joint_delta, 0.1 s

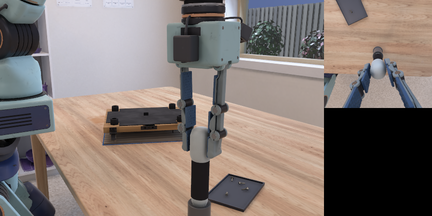R joints 49 34 -22 92 15 57 -93, 252 -480 205, 1 -1 -100, 30 -95 1, 36. Torso joints 352. Base. Camera -43 -867 375, 48 84 -24, 87 -50 -1

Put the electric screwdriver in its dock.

R500500500500500500500518 B500500500
